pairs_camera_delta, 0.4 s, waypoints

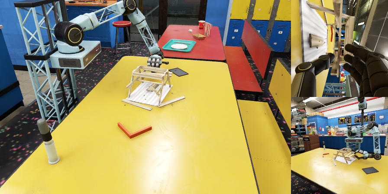R 56 -208 1631, -17 48 -86, -1 -87 -49, 24, tips 0 -25 176, 30 22 178, 0 22 178, -30 22 178. Base. Camera 729, -1 -87 -49

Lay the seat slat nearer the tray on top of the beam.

position x=-4 y=+11 z=-19 grip=+1 thumb thumb_x=+0 thumb_y=+0 thumb_z=+0 index index_x=+0 index_y=+0 index_z=-1 middle middle_x=+0 middle_y=+0 middle_z=+0 ring ring_x=+0 ring_y=+0 ring_z=+0 | base forward=+0 left=+0 turn_left=+0.0
